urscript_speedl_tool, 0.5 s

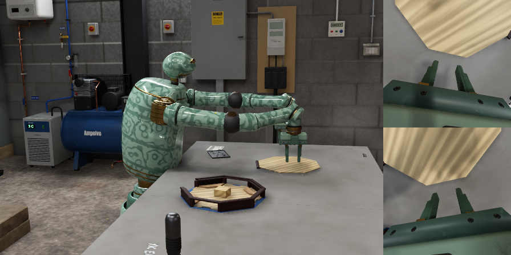R 442 541 1980, 0 100 0, 100 0 -9, 41. L 470 535 2287, -1 100 -1, -100 -1 9, 40. Base. Camera 1373, 0 19 98, 100 2 0

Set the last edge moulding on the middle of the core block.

speedl(in_tool([0.000, 0.000, 0.001, 0.00, 0.00, 0.00]), a=5) # right
rq_move(161) # right
speedl(in_tool([0.001, -0.001, 0.009, 0.00, 0.00, 0.00]), a=5) # left
rq_move(161) # left
set_base([0.000, 0.000, 0.000])
